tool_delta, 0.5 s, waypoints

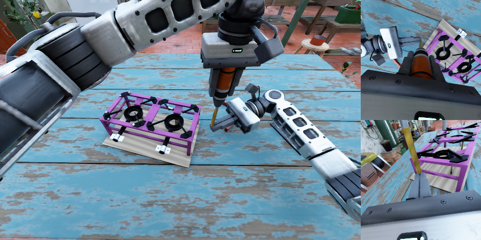R 110 374 286, -92 22 -34, -35 0 94, 1. L 98 223 282, 1 100 1, -100 1 -6, 34. Base. Head 0 50. Camera 466, 0 77 64, 100 0 0

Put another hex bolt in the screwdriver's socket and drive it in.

R501500500500500500499 L500500500500501527490 B500500500
